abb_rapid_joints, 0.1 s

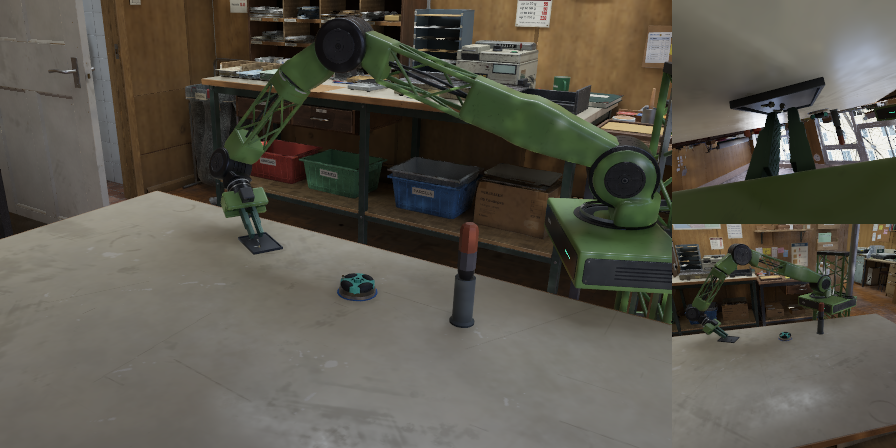R joints 11 64 77 35 86 27, 900 -17 18, -46 68 -57, -83 -56 0, 12. Torso joints 607. Base. Camera 509 1395 599, 13 -93 -35, -99 -14 0
MoveAbsJ [10.6,64.4,76.5,35.2,85.8,26.6], vmax, fine, tool0;
g_MoveTo 12.2;
Set_torso [606.7];
Set_base [0.0,0.0,0.0];

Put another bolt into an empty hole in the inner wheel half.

MoveAbsJ [10.4,64.4,77.2,35.3,85.1,26.4], vmax, fine, tool0;
